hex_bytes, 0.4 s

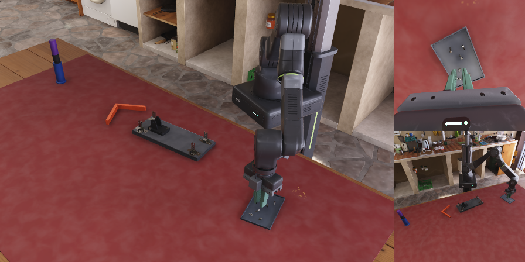R 193 928 918, 0 100 0, 68 0 -74, 13. Base. Camera 971, 0 59 81, 100 0 0

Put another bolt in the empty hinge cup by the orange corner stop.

8018017E1800800800E21800800800
